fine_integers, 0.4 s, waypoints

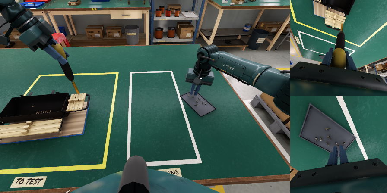R 599 -272 31, 4 -1 -100, 31 95 1, 9. L 582 262 246, 7 -43 -90, 99 17 -1, 35. Base. Camera 111 -4 505, 70 -4 -71, -6 -100 0
59923,-27233,3053,4798,30685,-4,861,58150,26175,24596,17851,21134,-4199,3525,0,0,0

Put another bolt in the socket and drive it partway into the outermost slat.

59910,-27239,3064,4794,30685,-2,930,58191,26164,24223,17855,21140,-4196,9,0,16,0
